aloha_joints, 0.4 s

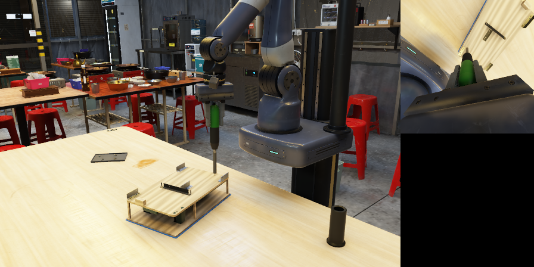R joints 9 9 124 0 47 -76, 311 -41 1031, 1 -1 -100, 92 -39 1, 30. Torso joints 588. Base. Camera 1016 822 1332, -57 -77 -29, -79 61 -3
[0.161, 0.166, 2.161, -0.004, 0.817, -1.327, 0.28, 0.588, 0.000, 0.000, 0.000]

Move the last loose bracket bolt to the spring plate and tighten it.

[0.146, 0.208, 2.112, -0.007, 0.827, -0.825, 0.00, 0.588, 0.000, 0.000, 0.000]
